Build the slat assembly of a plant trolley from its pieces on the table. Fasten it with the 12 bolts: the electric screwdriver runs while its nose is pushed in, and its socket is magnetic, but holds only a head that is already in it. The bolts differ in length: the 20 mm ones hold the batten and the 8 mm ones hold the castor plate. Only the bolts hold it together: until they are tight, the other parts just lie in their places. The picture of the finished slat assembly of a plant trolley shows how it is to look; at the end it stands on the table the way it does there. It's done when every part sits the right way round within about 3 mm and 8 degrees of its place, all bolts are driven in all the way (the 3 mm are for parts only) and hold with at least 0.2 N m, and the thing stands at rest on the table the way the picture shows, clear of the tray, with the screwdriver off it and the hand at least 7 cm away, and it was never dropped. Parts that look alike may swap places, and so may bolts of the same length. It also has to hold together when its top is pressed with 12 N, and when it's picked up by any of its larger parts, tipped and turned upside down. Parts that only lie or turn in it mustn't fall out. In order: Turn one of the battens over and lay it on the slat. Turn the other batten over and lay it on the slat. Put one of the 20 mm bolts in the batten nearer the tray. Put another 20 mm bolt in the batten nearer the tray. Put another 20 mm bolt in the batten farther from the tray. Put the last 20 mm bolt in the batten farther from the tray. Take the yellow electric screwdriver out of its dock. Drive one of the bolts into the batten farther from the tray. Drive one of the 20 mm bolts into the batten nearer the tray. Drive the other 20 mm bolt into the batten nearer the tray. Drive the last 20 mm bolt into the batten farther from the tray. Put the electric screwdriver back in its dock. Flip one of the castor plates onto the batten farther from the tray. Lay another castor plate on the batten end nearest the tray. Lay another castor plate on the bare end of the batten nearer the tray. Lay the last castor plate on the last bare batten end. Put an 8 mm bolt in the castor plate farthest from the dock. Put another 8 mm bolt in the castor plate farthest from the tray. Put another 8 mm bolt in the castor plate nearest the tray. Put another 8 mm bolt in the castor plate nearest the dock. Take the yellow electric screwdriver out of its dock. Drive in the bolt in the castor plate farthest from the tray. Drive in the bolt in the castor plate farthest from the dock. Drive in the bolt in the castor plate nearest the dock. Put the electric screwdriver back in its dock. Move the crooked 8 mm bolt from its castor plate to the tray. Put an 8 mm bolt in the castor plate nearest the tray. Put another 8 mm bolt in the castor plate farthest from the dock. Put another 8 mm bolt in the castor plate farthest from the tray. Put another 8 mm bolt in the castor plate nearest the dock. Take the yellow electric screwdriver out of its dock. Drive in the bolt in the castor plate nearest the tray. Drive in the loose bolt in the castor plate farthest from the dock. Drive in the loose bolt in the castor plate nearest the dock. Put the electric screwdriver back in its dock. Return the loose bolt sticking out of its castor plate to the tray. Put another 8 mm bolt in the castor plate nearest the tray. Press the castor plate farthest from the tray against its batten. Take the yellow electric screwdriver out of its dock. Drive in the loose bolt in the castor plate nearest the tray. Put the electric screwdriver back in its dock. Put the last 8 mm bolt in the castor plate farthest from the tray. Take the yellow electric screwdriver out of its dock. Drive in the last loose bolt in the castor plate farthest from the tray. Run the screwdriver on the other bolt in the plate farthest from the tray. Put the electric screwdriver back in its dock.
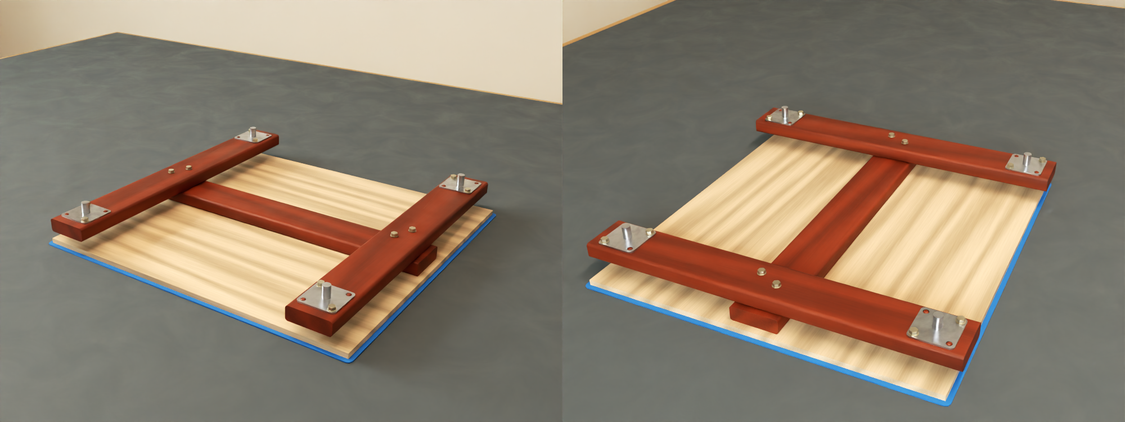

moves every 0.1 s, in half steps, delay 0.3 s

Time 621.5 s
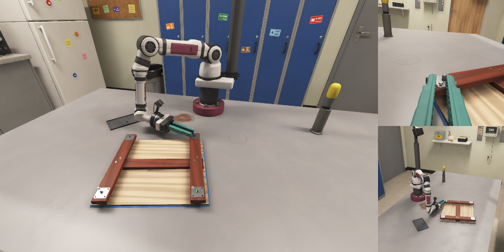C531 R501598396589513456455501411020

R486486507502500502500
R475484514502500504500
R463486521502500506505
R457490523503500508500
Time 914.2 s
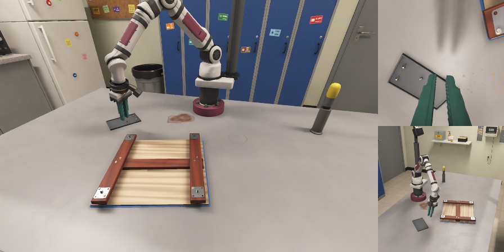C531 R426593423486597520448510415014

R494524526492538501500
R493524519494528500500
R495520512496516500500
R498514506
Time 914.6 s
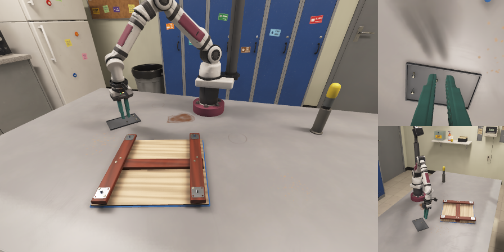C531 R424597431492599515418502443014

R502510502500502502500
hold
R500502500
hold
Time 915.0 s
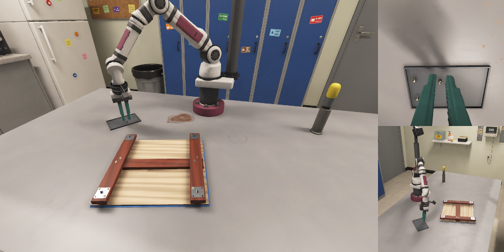C531 R423602434494599513411500455014

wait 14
R500500502500500500496
R496502504
R494506506500498500500
R495510508
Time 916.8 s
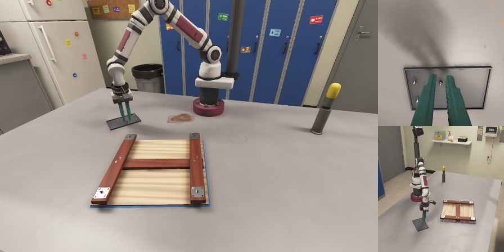C531 R423602434493599513411500455014

R495510508500498500500
R495512508
R496512506
R498510502
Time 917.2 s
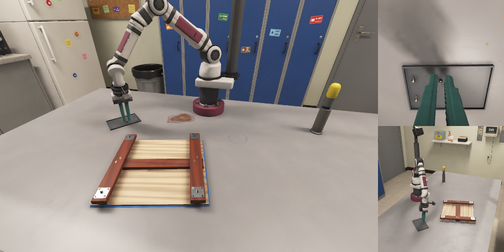C531 R422604436493599513411500454010

R500506500
R500504498
R500504498
R500504498
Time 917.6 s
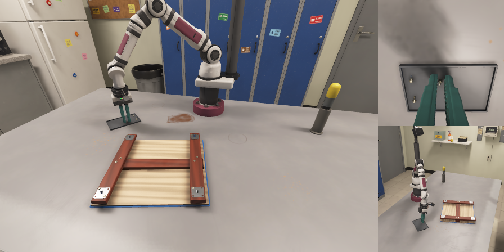C531 R422606437493599513411500454010

hold
R500502500
R500502500500500500490
hold
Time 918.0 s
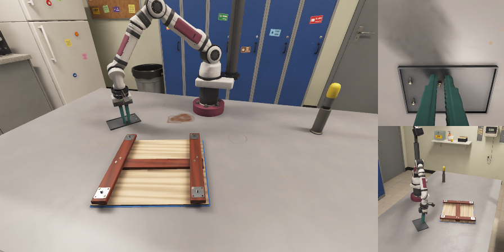C531 R422607436493599513411500454010

hold
hold
hold
hold
hold
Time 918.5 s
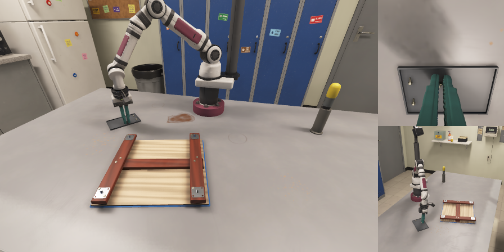C531 R422607436493599513411500454006

hold
hold
hold
hold
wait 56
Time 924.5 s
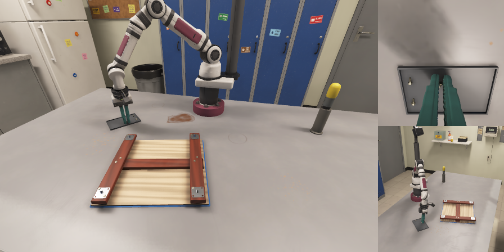C531 R422607436493599513411500454006

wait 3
R500498500
R500490502
R504484500502496498500
R508480493504490498500
R511476487504482498500
R517474481506474496500
R524476474510464493500
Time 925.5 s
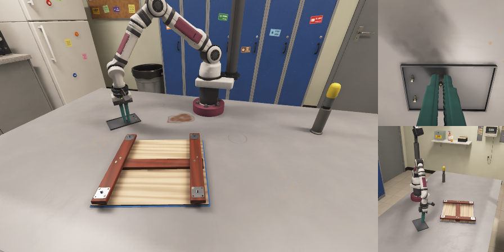C531 R422604436493599514413501451006

R530484470513454491500
R536490463515446489500
R537492461517442489500
R539492461517440489500
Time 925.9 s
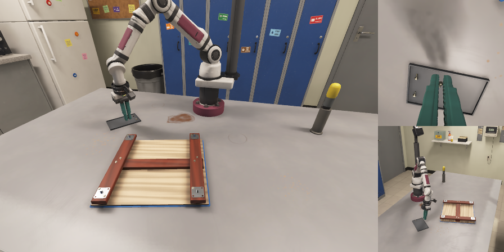C531 R426600432493598517425507434006

R539494461517440489500
R539496461517442489500
R537494461517442489500
R535494459517440489500
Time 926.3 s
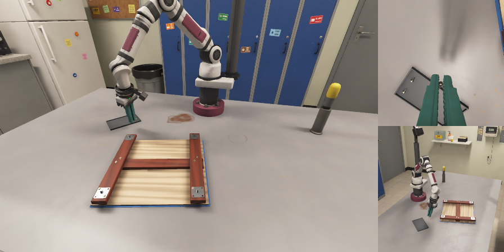C531 R435598422490596528467523409006

R533494460519440491500
R535494461521442491500
R538492463521442491500
R539492461521442491500
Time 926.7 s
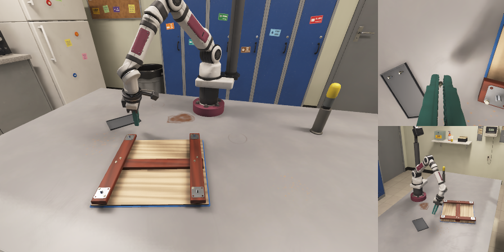C531 R443596413483592535511537408006

R539492459522444493500
R539494459522444493500
R537496461524442492500
R537498461526442494500
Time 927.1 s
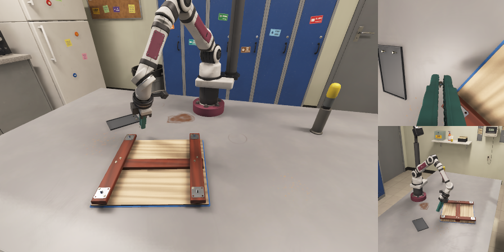C531 R451595405472587540550549429006

R537496459526444494500
R539496455526444494500
R541496451526444496500
R543498451528444498500
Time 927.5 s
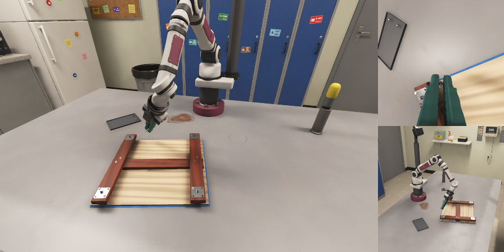C531 R459594396458581541575556466006

R541496451528444500500
R541494449528444500500
R543496449530446502500
R544496447530446504500
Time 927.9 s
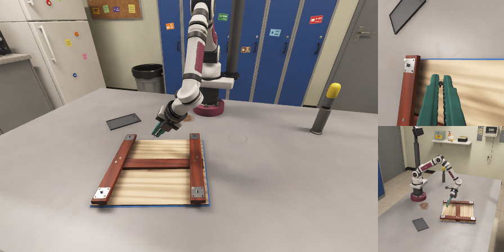C531 R468593386443573537581557512006

R546494443532446504500
R548494439532446506500
R550496436533446508500
R552498434533448512500
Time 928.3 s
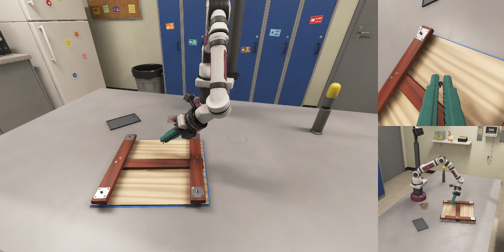C531 R476592375430566528569552550006

R555496432533448514500
R561492430533448516500
R567490423533450518500
R569492419531454520500
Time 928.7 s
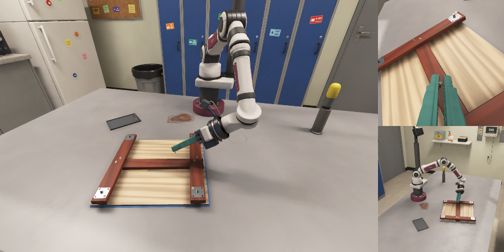C531 R489591360416553512535536587006

R565496419528456522500
R561500424524460522500
R559502430517466521500
R552508444513474517500
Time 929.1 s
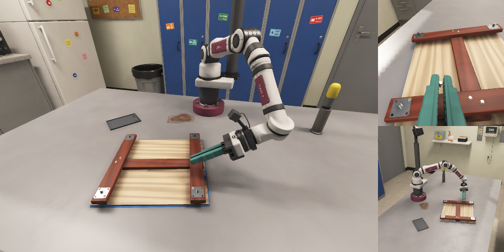C531 R502589345409542496504517598006

R541512459507480514500
R528516472505486510500
R517518481502492506500
R507516487500496502500
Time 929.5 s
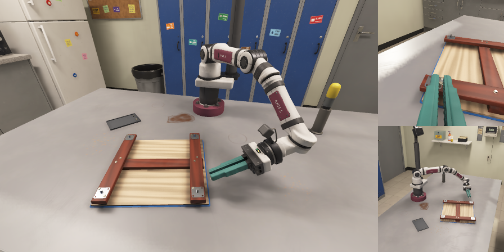C531 R515590331407530479479502598006

R504514494
R502512498
R500508500
hold
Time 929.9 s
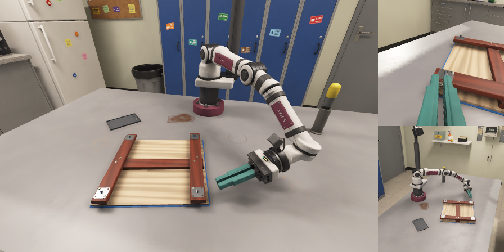C531 R517593329407527476475500597006

hold
R500500500
hold
hold
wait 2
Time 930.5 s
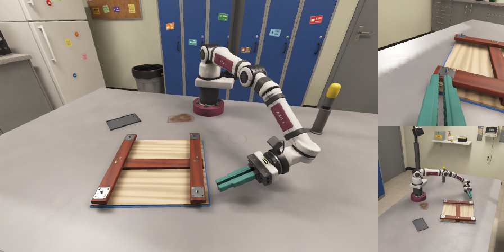C531 R517595329407527476475500597006

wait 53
R498500498
R494500496
R488502495
R481502493
R477502492
R476500494
R476500494
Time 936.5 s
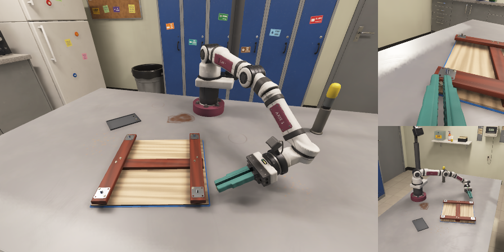C531 R515595328407527476475501597006

R473500492
R476502494
R484504495
R490504497
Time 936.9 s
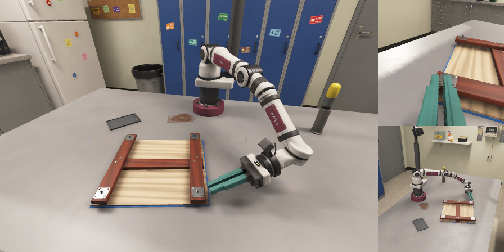C531 R511595327407527476475501597006

R496504498
R500504498
hold
R500502500
